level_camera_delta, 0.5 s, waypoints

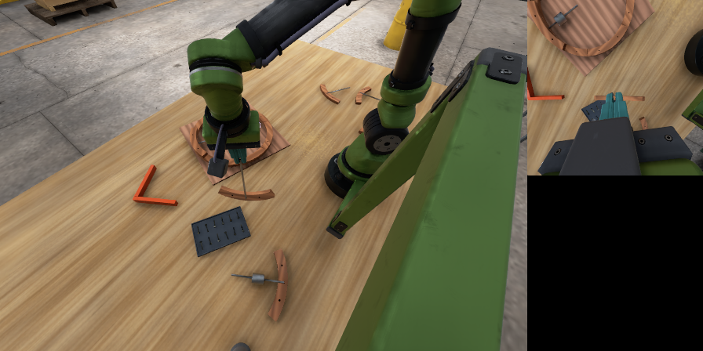R -54 333 274, 1 98 21, 100 -3 5, 4. Camera 534, 0 83 55, 100 0 0

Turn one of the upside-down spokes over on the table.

R606485661532557492502
